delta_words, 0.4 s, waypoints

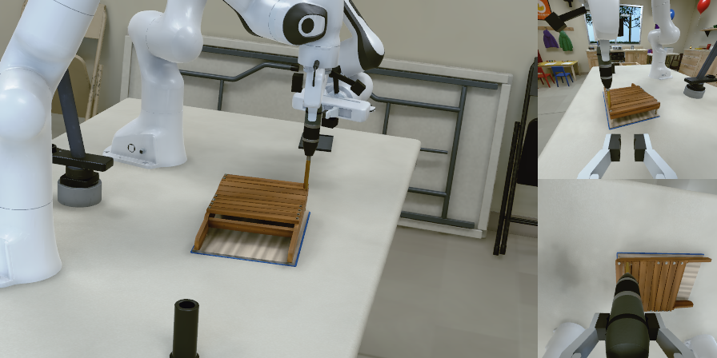R 138 496 1834, 0 100 0, -12 0 -99, 37. L 175 557 2056, -44 7 -90, -90 0 44, 14. Camera 751, 3 34 94, 100 -8 0

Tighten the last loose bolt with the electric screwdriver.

R near 1 cw 1 close 35
